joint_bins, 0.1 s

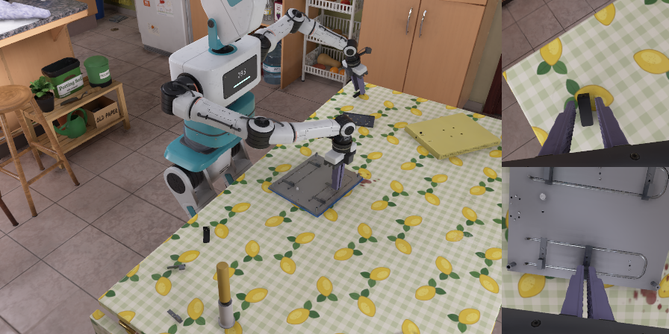R joints 79 -7 -91 50 -98 84 66, 529 52 45, 0 0 -100, 16 99 0, 7. L joints 65 98 -95 70 90 -46 40, 286 794 34, 16 32 -93, 89 -45 0, 34. Torso joints 334. Base. Camera 1045 -1211 1153, -46 65 -61, 82 57 -2

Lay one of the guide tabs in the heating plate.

128 128 128 128 128 128 128 0 128 128 128 128 128 128 128 67 128 128 128 128
